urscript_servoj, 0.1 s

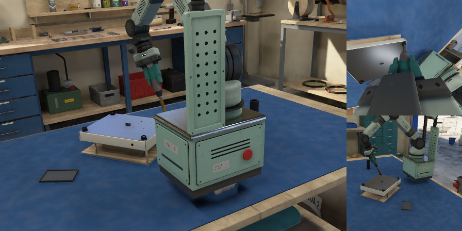R joints 9 41 12 93 -12 73 53, 435 -56 241, -41 -8 -91, -63 -69 35, 30. Camera -847 588 608, 82 -46 -34, -50 -86 -5
servoj([0.1549, 0.7079, 0.2012, 1.6187, -0.2024, 1.2674, 0.9194])
rq_move(174)

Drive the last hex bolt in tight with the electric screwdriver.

servoj([0.1608, 0.6978, 0.2026, 1.6363, -0.2002, 1.2502, 0.9154])
rq_move(255)
